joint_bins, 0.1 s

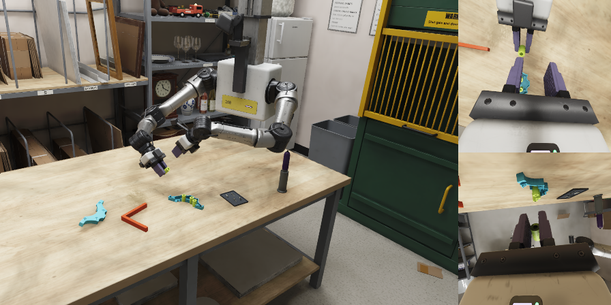R joints 56 25 -58 69 -82 67 117, 622 -74 112, -1 75 -67, -100 0 1, 16. L joints 71 21 -69 79 96 -69 -41, 596 -8 220, -3 -65 -76, -100 3 1, 38. Torso joints 312. Base. Camera 1755 842 834, -81 -43 -39, -49 87 7

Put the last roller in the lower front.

128 128 128 129 128 128 128 1 125 124 128 121 127 131 123 103 128 128 128 128
